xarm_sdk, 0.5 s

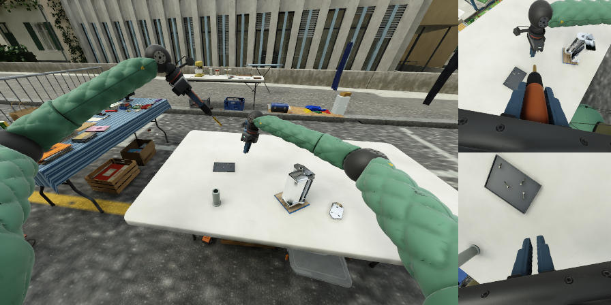R 934 22 160, -9 18 -98, 78 -60 -18, 10. L 809 243 480, 27 -55 -79, -90 -43 -1, 30. Base. Camera 154 17 676, 82 12 -56, 14 -99 0
right.set_servo_cartesian([933.9, 22.1, 159.5, -169.7, -5.1, 51.7])
right.set_gripper_position(74)
left.set_servo_cartesian([809.3, 242.7, 479.9, -179.5, -38.2, -64.6])
left.set_gripper_position(228)
base.move(0.0, 0.0, 0.0)

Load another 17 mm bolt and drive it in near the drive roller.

right.set_servo_cartesian([943.9, 101.6, 90.0, -178.7, -0.1, 33.5])
right.set_gripper_position(75)
left.set_servo_cartesian([807.4, 255.2, 480.7, -179.4, -38.2, -64.7])
left.set_gripper_position(0)
